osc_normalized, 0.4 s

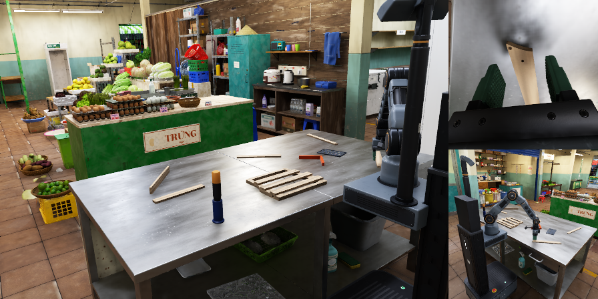R 354 -335 813, -1 0 -100, 79 62 0, 56. Base. Camera -688 1337 1415, 80 -53 -28, -56 -83 -4

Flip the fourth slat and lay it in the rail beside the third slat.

[-0.017, 0.019, -0.044, 0.000, 0.000, 0.000, -0.03, 0.000, 0.000, 0.000]
